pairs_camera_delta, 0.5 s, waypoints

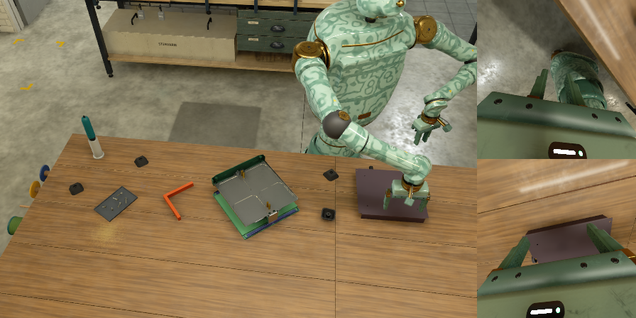R 583 169 1553, 6 68 73, -99 -5 13, 110. L 773 -79 1863, 3 68 73, -92 30 -25, 33. Base. Camera 1385, -3 -68 -73

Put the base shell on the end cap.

R: position x=-1 y=+22 z=+26 grip=-30 | L: position x=-31 y=+15 z=-20 rotation rx=-0.2 ry=+4.3 rz=+4.4 grip=+47 | base forward=+0 left=+0 turn_left=+0.0
